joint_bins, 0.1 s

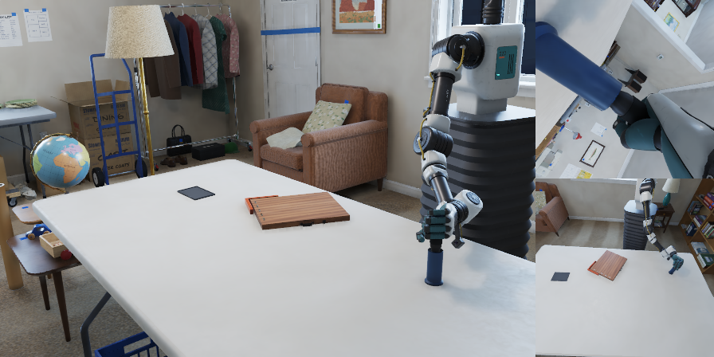R joints 17 26 43 -87 -52 37, 451 -633 153, -23 -97 0, 97 -23 3, 0, tips 35 65 102, 20 38 68, 5 37 68, -9 34 62, -23 34 57. Torso joints 420. Base. Camera 1509 -1410 692, -90 33 -29, 36 93 -4

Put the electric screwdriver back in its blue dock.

128 128 126 127 128 129 0 128 128 128 128 128 128 128 128 128 128 128 128 128 128 128 128 128 128 128
